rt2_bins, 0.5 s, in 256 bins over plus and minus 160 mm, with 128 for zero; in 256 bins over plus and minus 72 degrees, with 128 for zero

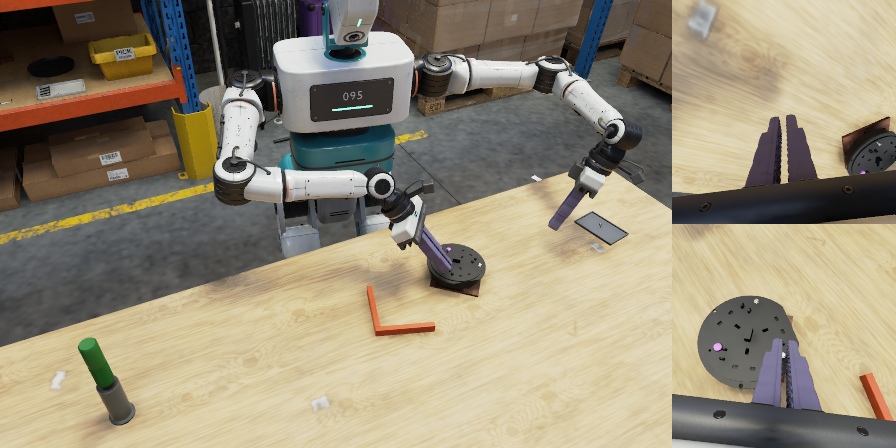R 470 145 73, 32 57 -76, 88 -48 1, 6. L 403 463 83, 1 -36 -93, 76 -60 24, 8. Base. Camera 1249 -288 927, -74 17 -65, 22 98 0

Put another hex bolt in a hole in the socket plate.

0 128 128 128 128 128 128 254 111 200 111 136 139 219 237 128 128 128
